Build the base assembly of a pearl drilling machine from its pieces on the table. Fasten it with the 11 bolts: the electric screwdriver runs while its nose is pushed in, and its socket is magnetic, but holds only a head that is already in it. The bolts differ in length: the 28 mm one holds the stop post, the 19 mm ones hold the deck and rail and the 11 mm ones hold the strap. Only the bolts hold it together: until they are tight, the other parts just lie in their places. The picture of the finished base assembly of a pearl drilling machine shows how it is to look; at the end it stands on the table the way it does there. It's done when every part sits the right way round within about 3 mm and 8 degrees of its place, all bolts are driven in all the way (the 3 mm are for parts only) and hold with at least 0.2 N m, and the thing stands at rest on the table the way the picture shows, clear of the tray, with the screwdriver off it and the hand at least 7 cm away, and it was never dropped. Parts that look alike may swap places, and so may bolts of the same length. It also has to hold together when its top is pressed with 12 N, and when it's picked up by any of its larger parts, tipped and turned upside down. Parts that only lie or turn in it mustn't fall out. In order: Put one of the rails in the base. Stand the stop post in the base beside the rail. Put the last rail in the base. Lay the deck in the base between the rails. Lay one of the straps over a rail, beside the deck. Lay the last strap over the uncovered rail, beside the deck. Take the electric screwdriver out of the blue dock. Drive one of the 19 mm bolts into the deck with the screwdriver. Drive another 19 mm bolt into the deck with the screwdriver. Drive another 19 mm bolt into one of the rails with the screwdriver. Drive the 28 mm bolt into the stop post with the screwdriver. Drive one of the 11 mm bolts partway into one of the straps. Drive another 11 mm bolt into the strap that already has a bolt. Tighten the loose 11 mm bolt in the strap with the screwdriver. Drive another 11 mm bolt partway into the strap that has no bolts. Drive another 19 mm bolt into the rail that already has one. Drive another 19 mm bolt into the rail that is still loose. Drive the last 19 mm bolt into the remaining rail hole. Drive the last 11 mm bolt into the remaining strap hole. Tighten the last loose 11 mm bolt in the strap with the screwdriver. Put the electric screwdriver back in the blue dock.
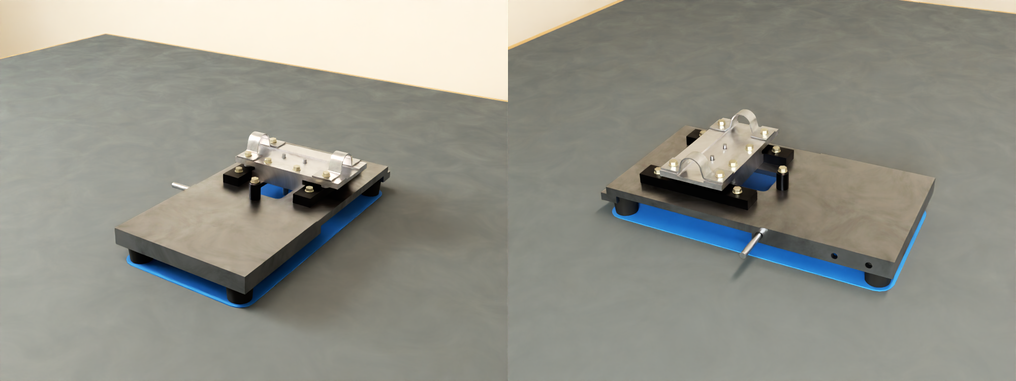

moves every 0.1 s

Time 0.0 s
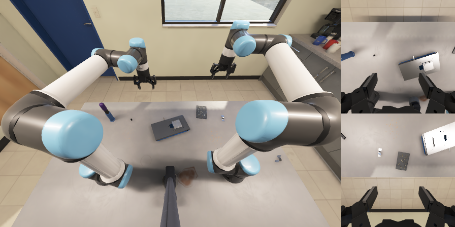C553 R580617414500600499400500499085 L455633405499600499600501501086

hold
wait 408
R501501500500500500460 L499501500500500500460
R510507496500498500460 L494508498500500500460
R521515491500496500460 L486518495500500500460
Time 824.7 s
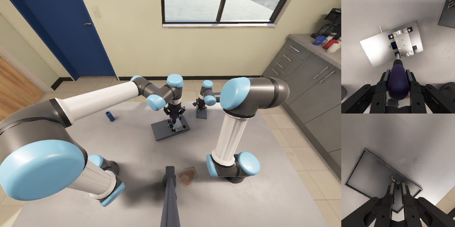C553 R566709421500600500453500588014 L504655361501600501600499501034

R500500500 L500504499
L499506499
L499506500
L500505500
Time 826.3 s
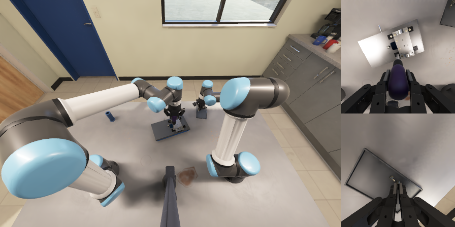C553 R566709421500600499453500588003 L504658361501600501600499501034

L499504499
hold
hold
hold
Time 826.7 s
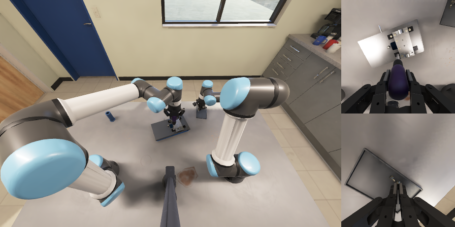C553 R566709421500600499453500588003 L504658361501600502600499501034

L499505500
hold
hold
hold
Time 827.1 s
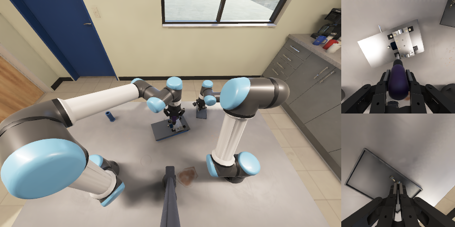C553 R566709421500600499453500588003 L503659361502600502600498501034

hold
hold
hold
hold
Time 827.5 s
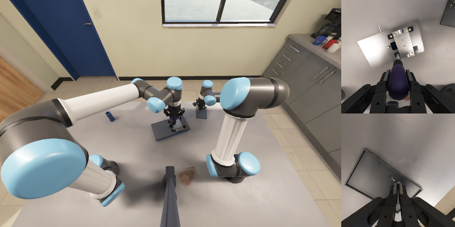C553 R566709421500600499453500588003 L503659361502600502600498501034

hold
hold
L500505499
hold
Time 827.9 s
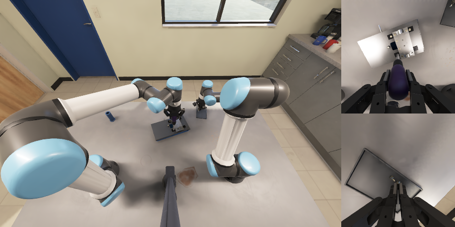C553 R566709421500600499453500588003 L504659361501600502600499501034

hold
hold
hold
hold
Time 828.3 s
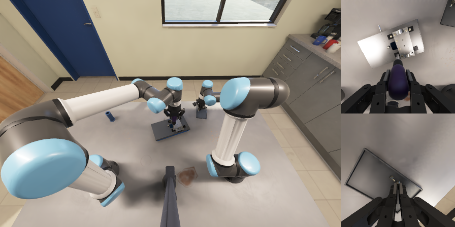C553 R566709421500600499453500588003 L504659361501600502600499501034

hold
L499504500
hold
hold
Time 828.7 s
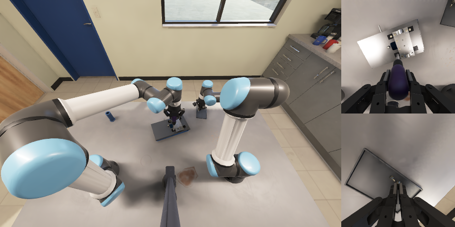C553 R566709421500600499453500588003 L504659361502600502600498501034

L500504499
hold
L500505500
hold
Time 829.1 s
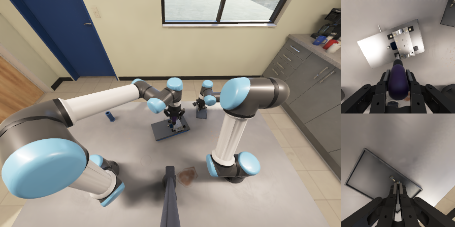C553 R566709421500600499453500588003 L504659361501600502600499501034

hold
hold
hold
hold
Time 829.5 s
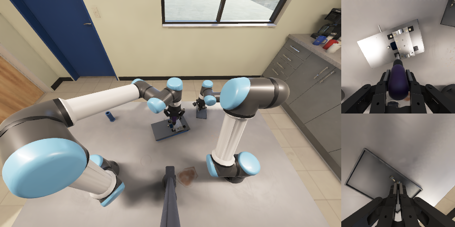C553 R566709421500600499453500588003 L504659361501600502600499501034

hold
hold
hold
hold
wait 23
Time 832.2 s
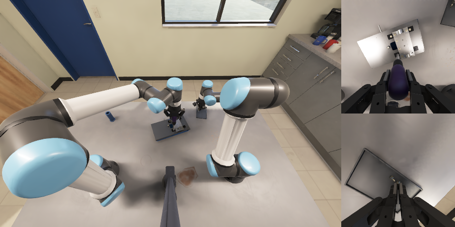C553 R566709421500600499453500588003 L504659361501600502600499501034

R500497500498500504500 L499502499
R499491499492499513500 L499497499
R498485496487499522500 L500491500
R498482493484499528500 L500484500
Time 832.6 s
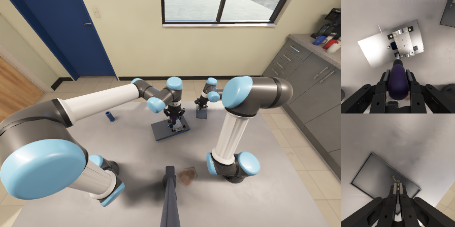C553 R566705420483598489452501588003 L504658361501600502600499501034

R497482489482499531500 L505475504
R496484484481499532500 L515472512
R496486481480499532500 L525475520499500501500
R496486481481499532500 L533482526
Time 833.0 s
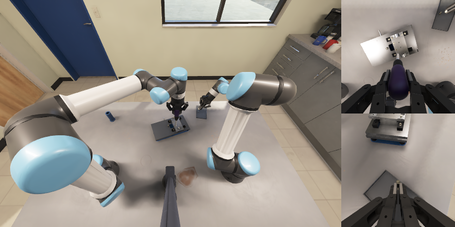C553 R564698414443575466450502587003 L509647365500600501600500501034

R496485480481500533500 L539488530
R494485479481500533500 L541490532
R488486477482499530500 L540489532
R477487474485499525500 L540489532
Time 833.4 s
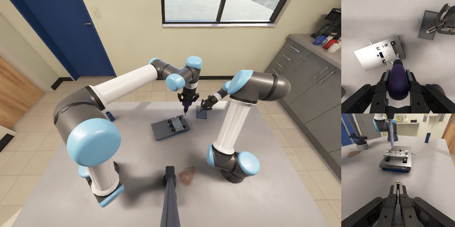C553 R561692404418531452450501586003 L527642379500600501600500501034

R471489475490500517500 L539489531
R474494480495500508500 L538490529
R482497487 L534493526
R492499495 L524498519500500500500
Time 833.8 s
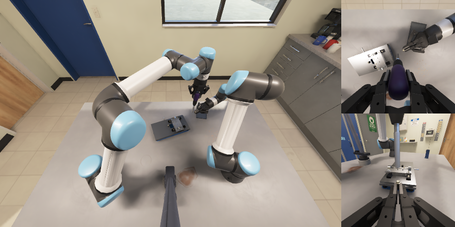C553 R550689396415514450449501586003 L543638392500600501600500501034

R498500499 L515500513
hold
L501499501
L500499500
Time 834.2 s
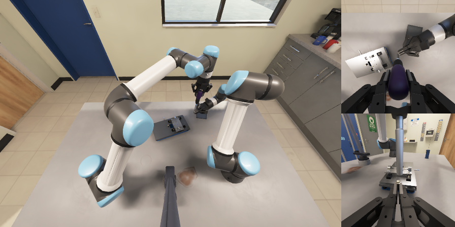C553 R550689395415514450449501586003 L547638395500600501600500501034

hold
hold
L500499500
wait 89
R500498501 L500500500500494499500
R500496502 L500500500500487499500
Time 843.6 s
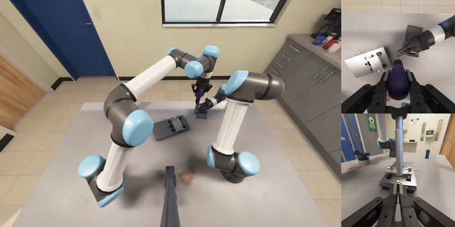C553 R550688395415514450449501586003 L547638395500600501600500505034

R499495502 L500500500500485500500
R499495501 L500501500500485501500
R500496501 L500502500500490500500
hold
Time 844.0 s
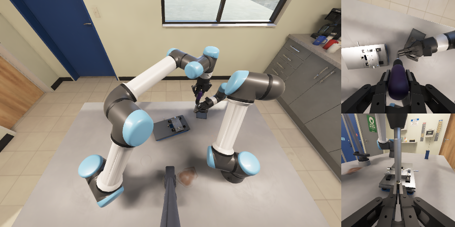C553 R549686396415514450449501586003 L547639395500600501597500525034

R500499500 L500500500
R500498500
R500498500
R500498500
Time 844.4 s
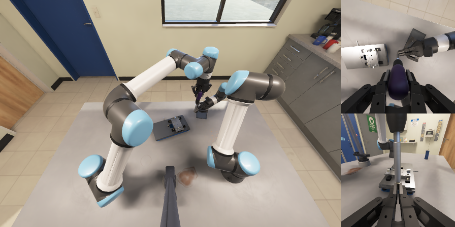C553 R550686396415514450449501586003 L547639395500600501597500525034

hold
R500499501
R499499500 L500500500500497500500
L500500500500495500500
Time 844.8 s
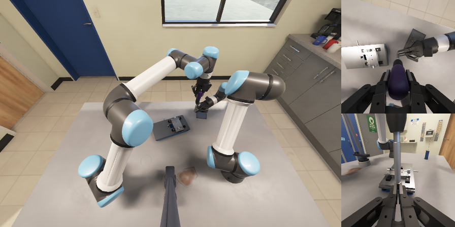C553 R549685396415514450449501586003 L547639395500600501596500527034

R499499499 L500501500500499500500
R500500499500500501500 L500501500500504500500
R501499499 L500500500500506500500
R502499499 L500500500500506500500
